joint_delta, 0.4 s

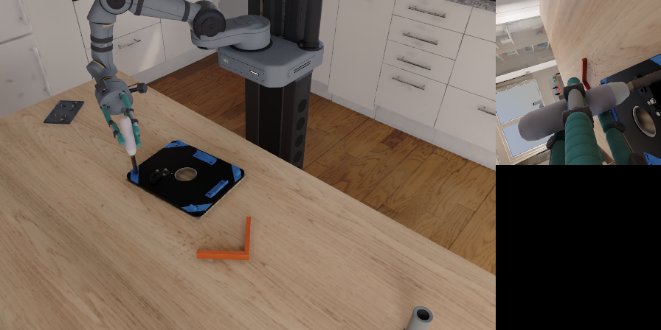R joints 22 6 60 109 53 90 -135, 610 43 919, 34 90 -28, 39 -40 -83, 45. Torso joints 732. Base. Camera 1132 963 1651, -57 -52 -64, -67 74 0

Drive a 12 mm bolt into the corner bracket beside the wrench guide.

R499500509492500496502486 B500500500
